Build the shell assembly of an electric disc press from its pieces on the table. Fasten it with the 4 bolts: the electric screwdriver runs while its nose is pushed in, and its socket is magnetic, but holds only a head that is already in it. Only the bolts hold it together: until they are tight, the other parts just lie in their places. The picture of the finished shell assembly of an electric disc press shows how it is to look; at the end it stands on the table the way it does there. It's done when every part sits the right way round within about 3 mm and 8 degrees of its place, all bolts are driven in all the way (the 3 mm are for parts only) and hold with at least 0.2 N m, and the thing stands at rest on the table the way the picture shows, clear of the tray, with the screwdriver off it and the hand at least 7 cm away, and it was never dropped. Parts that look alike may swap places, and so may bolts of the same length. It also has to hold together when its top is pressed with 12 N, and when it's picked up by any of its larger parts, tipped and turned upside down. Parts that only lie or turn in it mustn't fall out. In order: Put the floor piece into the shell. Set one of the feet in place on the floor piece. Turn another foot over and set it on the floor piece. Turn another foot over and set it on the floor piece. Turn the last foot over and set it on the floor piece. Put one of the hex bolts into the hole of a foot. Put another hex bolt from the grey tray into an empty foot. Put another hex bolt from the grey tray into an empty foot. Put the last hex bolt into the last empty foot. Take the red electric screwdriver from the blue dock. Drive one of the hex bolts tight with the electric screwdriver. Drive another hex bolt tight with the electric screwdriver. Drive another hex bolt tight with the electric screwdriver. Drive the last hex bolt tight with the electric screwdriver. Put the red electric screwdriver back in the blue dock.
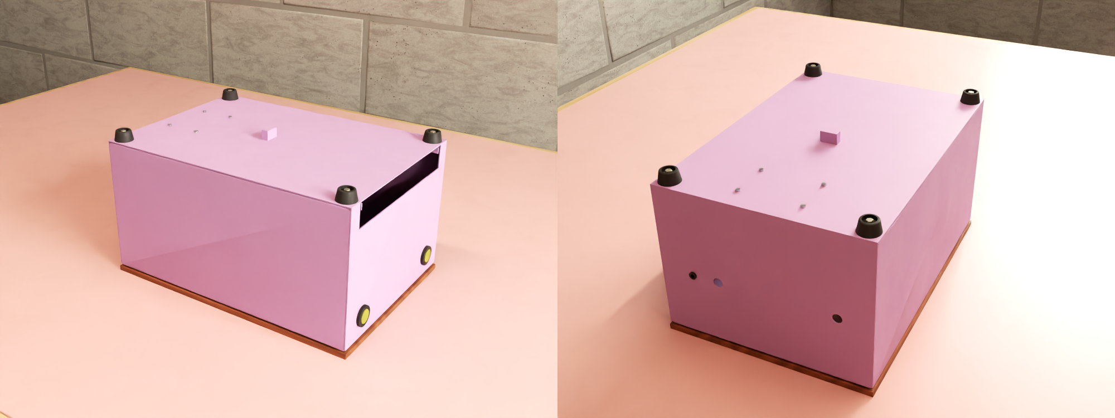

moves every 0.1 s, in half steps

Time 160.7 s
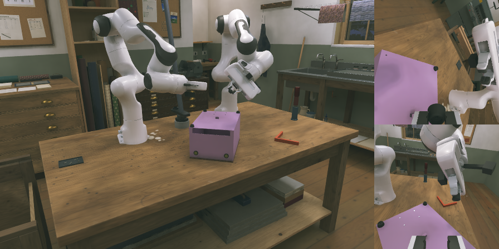C518 R518560573585520548551489415025e406484622 L552567577426552458436426521018e574485699

R406522461529514551496 L494546436527500448500
R401524462529516549500 L494552436526500450500
R399522464528518546496 L492556439528498451500
R399522466526520546500 L489556443528500451500
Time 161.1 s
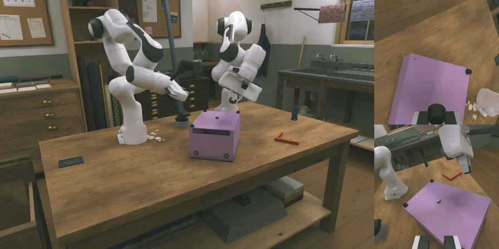C518 R495565564580541545535529411016e398485629 L551579562456586475411455505018e573490684

R396524467524520543496 L490556445526500450500
R396524471522522543500 L494560450525500454500
R395522473520522541497 L492562458522500460500
R397522475519524538500 L495560464519500465500
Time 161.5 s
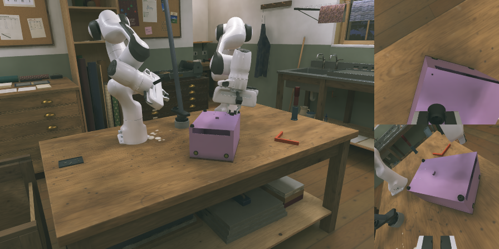C518 R473570558572557540508551414009e396487637 L550591551487599492401487499018e569500667

R396524477519526538500 L497554473513500474500
R396526479519526538500 L497542483509500485500
R396528481517526536500 L498530491505500493500
R395528483515528536500 L499518496
